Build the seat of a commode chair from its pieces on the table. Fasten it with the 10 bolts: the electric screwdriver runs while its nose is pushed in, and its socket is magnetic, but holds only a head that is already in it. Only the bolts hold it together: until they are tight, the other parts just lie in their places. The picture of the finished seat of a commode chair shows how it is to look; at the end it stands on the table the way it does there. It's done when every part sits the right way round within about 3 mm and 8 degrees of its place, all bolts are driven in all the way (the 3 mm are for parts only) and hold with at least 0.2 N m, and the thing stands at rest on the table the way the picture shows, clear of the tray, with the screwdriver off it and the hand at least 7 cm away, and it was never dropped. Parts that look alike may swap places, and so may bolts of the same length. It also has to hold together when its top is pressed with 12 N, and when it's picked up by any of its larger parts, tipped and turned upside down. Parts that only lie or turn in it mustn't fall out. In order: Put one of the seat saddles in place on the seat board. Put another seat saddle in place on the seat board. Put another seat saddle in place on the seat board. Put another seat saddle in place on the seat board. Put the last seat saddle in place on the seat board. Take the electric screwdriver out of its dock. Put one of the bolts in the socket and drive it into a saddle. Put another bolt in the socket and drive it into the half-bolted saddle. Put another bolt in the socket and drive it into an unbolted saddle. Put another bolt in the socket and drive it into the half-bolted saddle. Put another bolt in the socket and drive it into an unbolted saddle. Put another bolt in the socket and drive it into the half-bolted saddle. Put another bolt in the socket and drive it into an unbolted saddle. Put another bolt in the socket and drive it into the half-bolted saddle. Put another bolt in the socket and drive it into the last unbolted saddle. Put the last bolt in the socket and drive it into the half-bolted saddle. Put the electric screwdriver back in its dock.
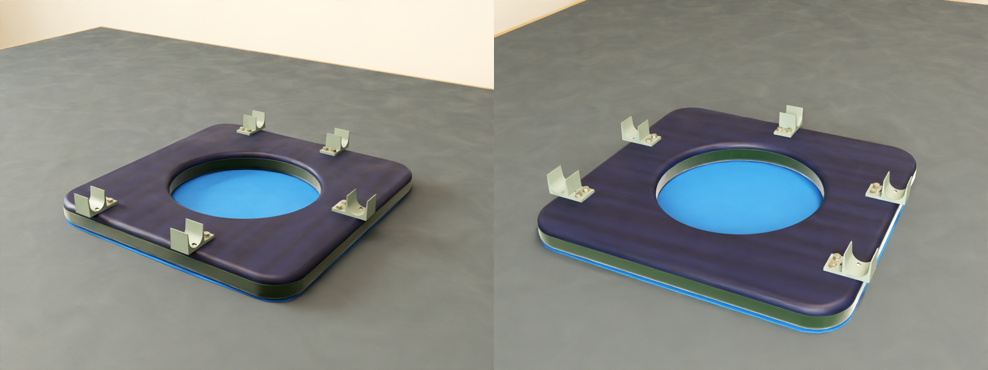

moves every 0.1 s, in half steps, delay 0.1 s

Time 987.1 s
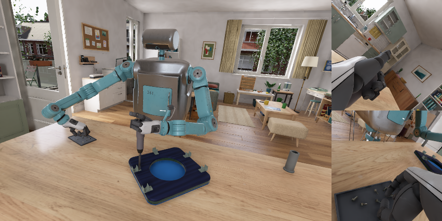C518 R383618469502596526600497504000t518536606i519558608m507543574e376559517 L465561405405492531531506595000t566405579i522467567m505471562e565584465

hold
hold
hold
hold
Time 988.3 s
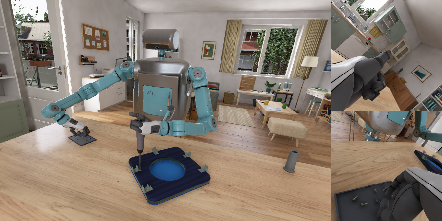C518 R383618469502596526600497504000t518536606i519558608m507543574e376559517 L465562405405492531531506595000t566405579i522467567m505471562e565585465

hold
hold
hold
hold
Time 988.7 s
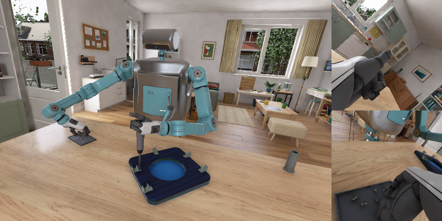C518 R383618469502596526600497504000t518536606i519558608m507543574e376559517 L465562405405492531531506595000t566405579i522467567m505471562e565585465

L502512499
L500512500
hold
hold
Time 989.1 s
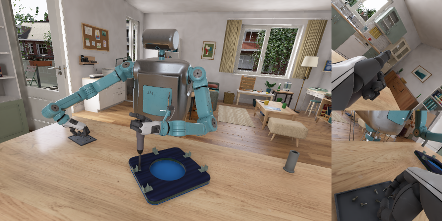C518 R383618469502596526600497504000t518536606i519558608m507543574e376559517 L465562405405492531531506595000t566405579i522467567m505471562e565585465

hold
hold
Le446532541
hold
